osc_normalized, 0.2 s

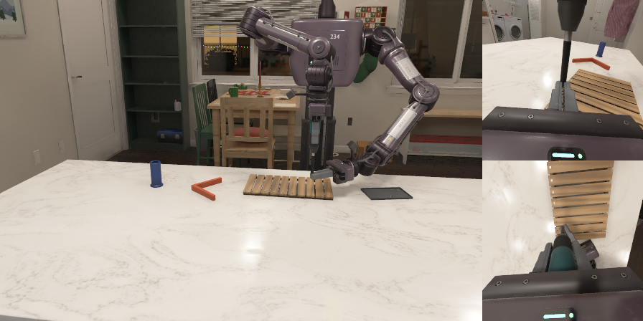R 527 -36 968, 0 0 -100, -100 0 0, 33. L 522 -30 834, 42 -90 -11, -90 -43 1, 2. Base. Camera 1772 -85 1273, -94 -15 -30, -16 99 0

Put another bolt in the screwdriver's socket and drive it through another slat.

[-0.001, 0.002, 0.017, 0.000, 0.000, 0.000, 1.00, 0.000, -0.002, 0.003, 0.001, -0.007, 0.001, 0.94, 0.000, 0.000, 0.000]
